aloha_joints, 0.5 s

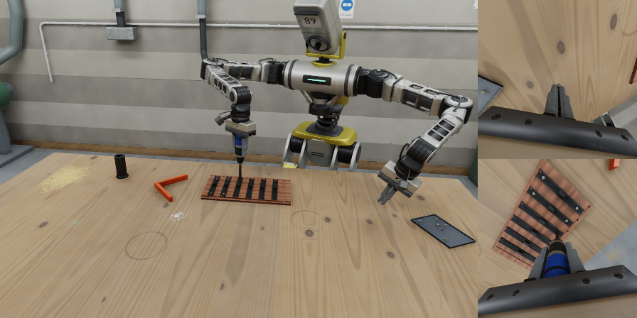R joints 98 35 -102 95 -84 82 74, 466 -144 129, -1 0 -100, -26 -97 0, 32. L joints 70 70 -83 88 -74 78 4, 413 355 51, -11 -36 -93, -13 -92 37, 2. Torso joints 351. Base. Camera 1491 454 623, -79 -46 -40, -51 86 1
[1.214, 1.228, -1.440, 1.532, -1.285, 1.370, 0.068, 0.02, 1.709, 0.616, -1.785, 1.659, -1.463, 1.429, 1.284, 0.29, 0.351, 0.000, 0.000, 0.000]

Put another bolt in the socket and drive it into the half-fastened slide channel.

[1.182, 1.017, -1.397, 1.471, -1.041, 1.317, -0.461, 0.01, 1.708, 0.615, -1.788, 1.659, -1.466, 1.429, 1.284, 0.20, 0.347, 0.000, 0.000, 0.000]
